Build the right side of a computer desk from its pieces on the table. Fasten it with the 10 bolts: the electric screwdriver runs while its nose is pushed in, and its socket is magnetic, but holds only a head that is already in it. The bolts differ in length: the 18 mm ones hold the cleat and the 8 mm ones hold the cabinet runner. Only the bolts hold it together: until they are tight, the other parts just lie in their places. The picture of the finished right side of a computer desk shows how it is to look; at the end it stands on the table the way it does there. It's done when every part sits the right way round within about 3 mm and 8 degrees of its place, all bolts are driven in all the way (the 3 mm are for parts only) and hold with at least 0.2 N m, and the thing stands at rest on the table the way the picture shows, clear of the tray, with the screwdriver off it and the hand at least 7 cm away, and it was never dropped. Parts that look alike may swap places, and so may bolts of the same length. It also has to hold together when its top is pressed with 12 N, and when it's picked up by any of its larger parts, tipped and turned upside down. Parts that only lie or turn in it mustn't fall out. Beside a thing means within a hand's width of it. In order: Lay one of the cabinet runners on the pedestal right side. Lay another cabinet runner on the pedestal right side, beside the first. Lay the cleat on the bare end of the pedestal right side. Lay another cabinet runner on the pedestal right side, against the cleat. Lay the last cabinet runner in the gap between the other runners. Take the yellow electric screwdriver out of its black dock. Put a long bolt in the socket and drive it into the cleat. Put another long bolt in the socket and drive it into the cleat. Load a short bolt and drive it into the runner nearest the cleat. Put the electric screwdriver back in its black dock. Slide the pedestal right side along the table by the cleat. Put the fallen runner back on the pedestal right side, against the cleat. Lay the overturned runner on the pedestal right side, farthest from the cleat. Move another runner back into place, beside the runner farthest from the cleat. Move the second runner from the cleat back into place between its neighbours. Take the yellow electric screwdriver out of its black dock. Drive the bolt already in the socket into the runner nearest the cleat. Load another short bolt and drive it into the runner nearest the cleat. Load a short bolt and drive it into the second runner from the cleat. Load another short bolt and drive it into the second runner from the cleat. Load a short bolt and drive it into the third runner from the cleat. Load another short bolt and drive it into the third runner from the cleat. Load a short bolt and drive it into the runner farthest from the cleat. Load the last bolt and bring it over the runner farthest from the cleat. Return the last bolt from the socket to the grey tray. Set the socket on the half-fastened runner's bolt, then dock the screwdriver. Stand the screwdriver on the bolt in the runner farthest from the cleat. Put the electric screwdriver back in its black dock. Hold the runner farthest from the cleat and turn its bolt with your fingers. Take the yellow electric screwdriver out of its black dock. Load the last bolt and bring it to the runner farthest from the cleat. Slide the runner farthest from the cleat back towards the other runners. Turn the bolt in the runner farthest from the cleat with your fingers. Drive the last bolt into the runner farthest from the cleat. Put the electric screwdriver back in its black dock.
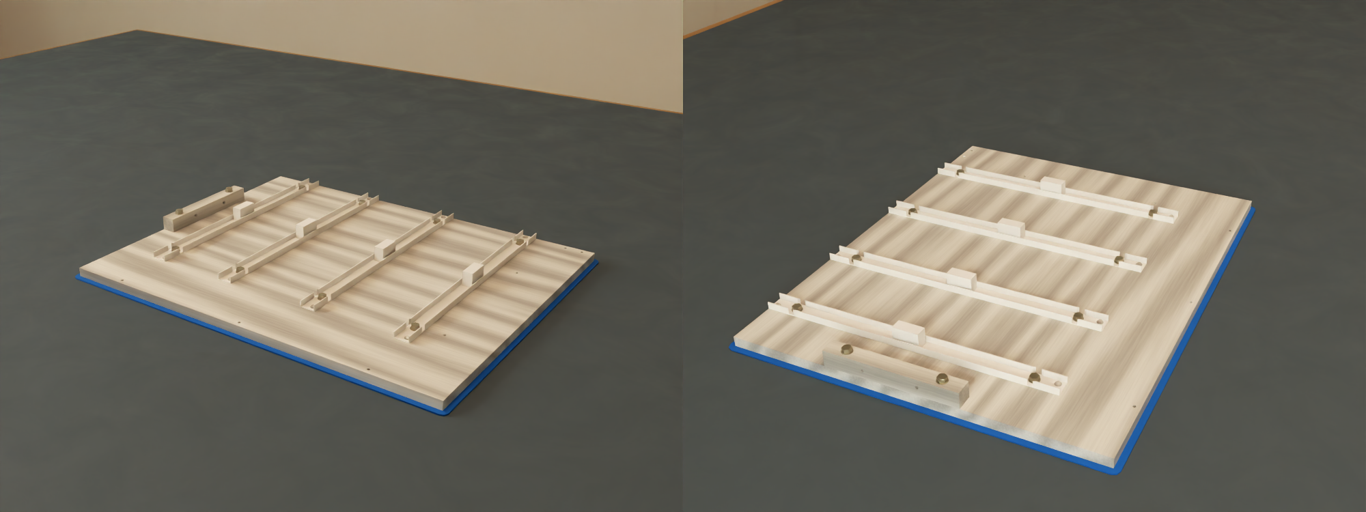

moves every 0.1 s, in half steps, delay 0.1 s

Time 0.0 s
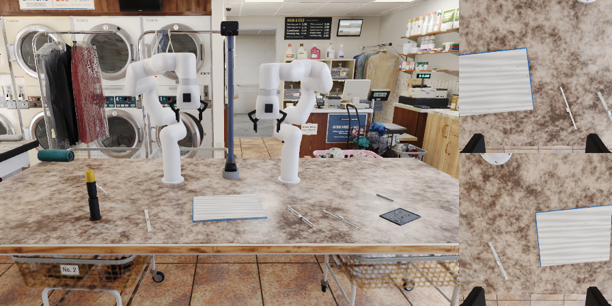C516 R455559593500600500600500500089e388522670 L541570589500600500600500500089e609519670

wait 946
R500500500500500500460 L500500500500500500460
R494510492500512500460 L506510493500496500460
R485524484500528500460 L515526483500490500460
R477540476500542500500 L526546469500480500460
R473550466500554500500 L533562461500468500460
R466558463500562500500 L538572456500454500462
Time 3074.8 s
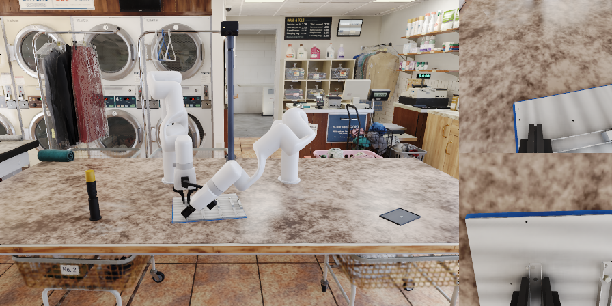C516 R448651585500600500599500513011e423516652 L453649547427568499502503600000e572563595

R512500501500506502500 L518558511506496491500
R512500501500506500500 L518558511506494491500
hold
R500500500500498500500 L515558512506496493500
R494500499500496500500
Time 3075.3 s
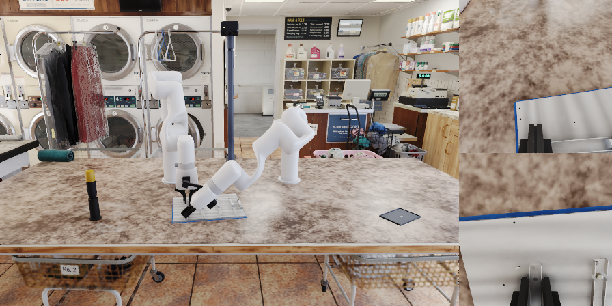C516 R450651585499600500600501508011e424516652 L453649547427568497499503600000e572562595

R488502497500494500500 L515558512506496491500
R486502497 L515558512506496491500
R488502497500498500500 L515558512506496491500
L517558513506496491500
R496502499 L517558513506496491500
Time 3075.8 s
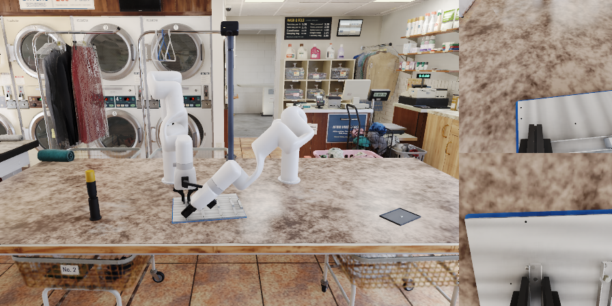C516 R448651585500600500599500513011e423516652 L453649547427568495495502600000e571561596

R502500499500504500500 L517558513506496493500
R506500500500506500500 L517558513506496493500
R512500501500506500500 L515558512506496491500
R510502501500504500500 L515558512508496492500
R506502500500502500500 L515558512508496492500
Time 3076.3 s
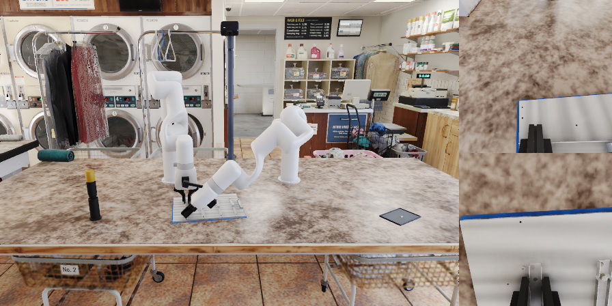C516 R449651585500600500600500510011e423516652 L453649547427568491491503600000e571560596

R500502500 L515558512506496491500
R494502499500496500500 L515558512506496491500
R488502497500494500500 L515558512506496493500
R486500497500496500500 L515558512506496493500
R488500497500498500500 L515558512506496491500
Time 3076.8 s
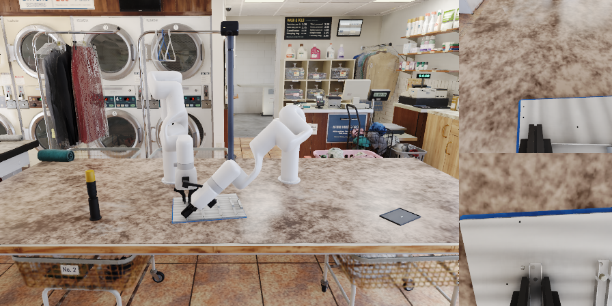C516 R449651585500600500599500512011e423516652 L453649547427568489487503599000e569560597

L516558510508496492500
R497500497 L516558510508496492500
R502500499500504500500 L518558511506496493500
R506500500500506500500 L515558512506496493500
R512500501500506500500 L515558512506496491500
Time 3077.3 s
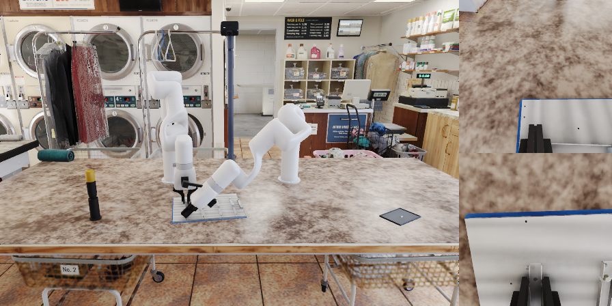C516 R449651585500600501599500511011e423516652 L453649546428568486484503599000e569559597

R510500501500504500500 L515558512506496491500
R508500500 L516558510508494494500
R500500500 L516558510508494494500
R494500499500496500500
R488500497500494500500 L515558512506498491500
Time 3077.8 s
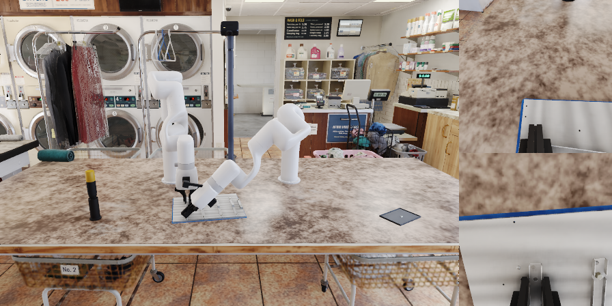C516 R450651585500600501600500508011e424516652 L453649546428568483479502598000e567558598

R486500497500496500500 L515558512506496491500
R488500497500498500500 L515558512506494491500
hold
R496500499 L516558510508496494500
R502500499500504502500 L516558510508496494500
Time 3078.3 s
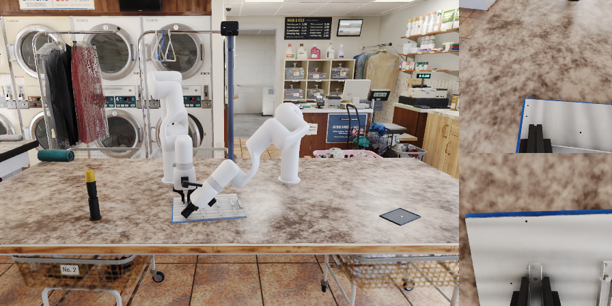C516 R448651585500600501599500513011e423516652 L453649546429568481476502597000e566557599

R506500500500506502500 L515558512508496492500
R512500501500506500500 L515558512506496491500
R510500502500504500500 L515558512506496493500
R506500501 L515558512508494494500
hold
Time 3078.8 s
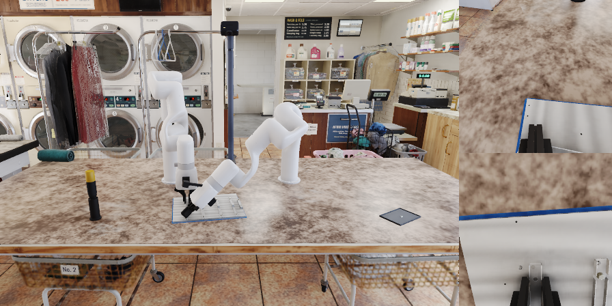C516 R450651585499600500600501508011e424516652 L453649546430568478473503596000e565557599

R502500500 L515558512506498491500
hold
hold
hold
hold
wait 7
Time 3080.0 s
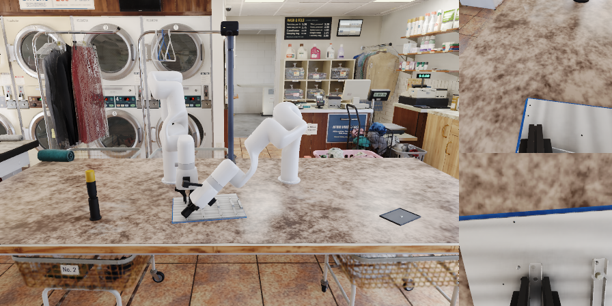C516 R450651585499600500600501508011e424516652 L453649546430568477471502596000e564556600

L514552510
L512546509
L511538507
L509530506
L507524504
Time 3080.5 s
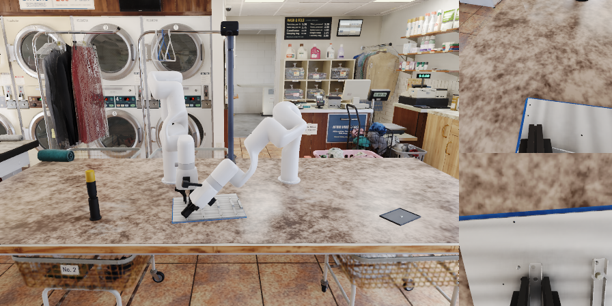C516 R450651585499600500600501508011e424516652 L453649546431569478471502596000e563556600

L505518503
L503512503
L502508500
L502504500
L502502500
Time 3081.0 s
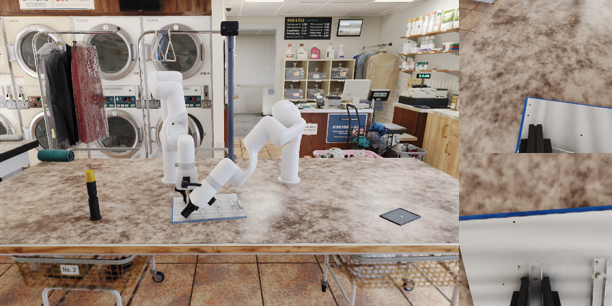C516 R450651585499600500600501508011e424516652 L453648546432570479471500596000e562554601

L500500500
L500498500500502498514
L500498500500512500504
L498498500500524500500
L502498499502530500500
